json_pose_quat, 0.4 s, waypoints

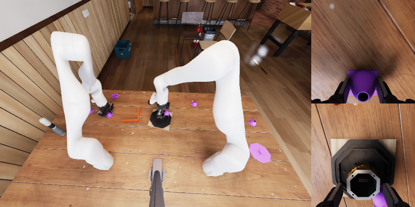R 395 -14 100, 0 0 -100, 98 -21 0, 68. L 415 420 23, 0 0 -100, 78 -62 0, 46. Camera -85 4 819, 62 3 -79, 5 -100 0
{"right": {"position": [0.395, -0.014, 0.100], "rotation": [0.001, 0.777, 0.629, 0.000], "gripper": 0.068}, "left": {"position": [0.415, 0.420, 0.023], "rotation": [0.000, 0.900, 0.436, 0.000], "gripper": 0.046}}

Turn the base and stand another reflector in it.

{"right": {"position": [0.395, -0.014, 0.092], "rotation": [0.001, 0.778, 0.629, 0.001]}, "left": {"position": [0.415, 0.420, 0.022], "rotation": [0.000, 0.900, 0.435, -0.001], "gripper": 0.040}}
